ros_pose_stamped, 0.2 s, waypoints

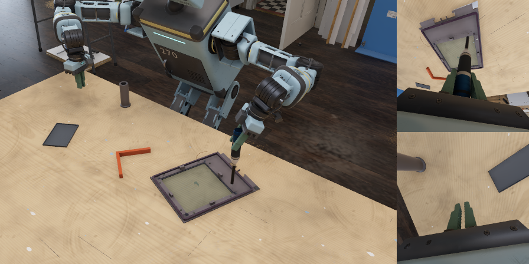R 455 -251 132, 0 0 -100, 99 17 0, 9. L 475 521 211, 28 -33 -90, 76 64 0, 30. Base. Camera 1368 994 989, -66 -46 -59, -59 81 4
right_pose: {position: {x: 0.4555, y: -0.2510, z: 0.1325}, orientation: {x: -0.644, y: -0.765, z: -0.002, w: 0.002}}
right_gripper: {position: 0.0091}
left_pose: {position: {x: 0.4749, y: 0.5209, z: 0.2110}, orientation: {x: 0.411, y: 0.884, z: -0.094, w: 0.202}}
left_gripper: {position: 0.0300}
base: {forward: 0.0000, left: 0.0000, turn_left: 0.000}

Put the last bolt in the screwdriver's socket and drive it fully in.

right_pose: {position: {x: 0.4553, y: -0.2511, z: 0.1324}, orientation: {x: -0.644, y: -0.765, z: -0.002, w: 0.003}}
right_gripper: {position: 0.0095}
left_pose: {position: {x: 0.4746, y: 0.5209, z: 0.2119}, orientation: {x: 0.411, y: 0.884, z: -0.094, w: 0.202}}
left_gripper: {position: 0.0001}
base: {forward: 0.0000, left: -0.0001, turn_left: 0.000}
